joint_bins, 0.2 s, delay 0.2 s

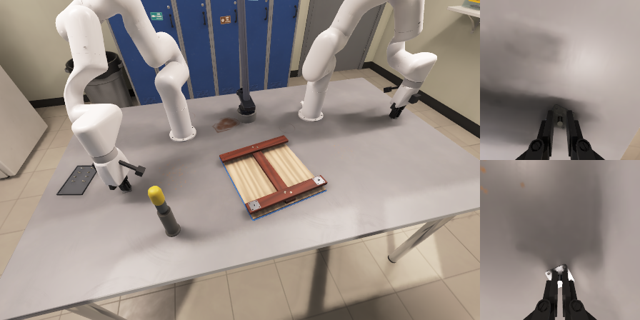R joints 66 -18 -108 149 -37 30 -83, 348 -551 29, -1 0 -100, 95 -31 0, 6. L joints -37 16 -35 139 19 29 105, 177 733 28, 0 1 -100, -21 98 1, 18. Camera 940 -231 658, -69 14 -71, 22 98 -2

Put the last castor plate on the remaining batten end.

128 128 128 128 128 128 128 0 128 128 128 128 128 128 128 0
